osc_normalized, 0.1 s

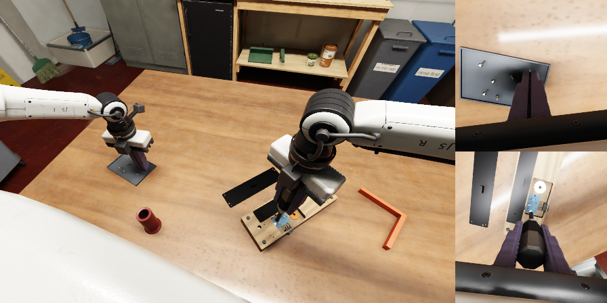R 388 -14 151, 0 0 -100, -50 -86 0, 30. L 408 460 15, 1 0 -100, 21 -98 0, 2. Base. Head 23 50. Camera 141 29 591, 59 25 -77, 39 -92 0

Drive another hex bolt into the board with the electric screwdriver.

[0.004, 0.006, 0.051, 0.000, 0.000, 0.000, 0.69, 0.001, -0.003, 0.047, -0.001, 0.002, -0.007, 1.00, 0.000, 0.000, 0.000, 0.000, 0.000]
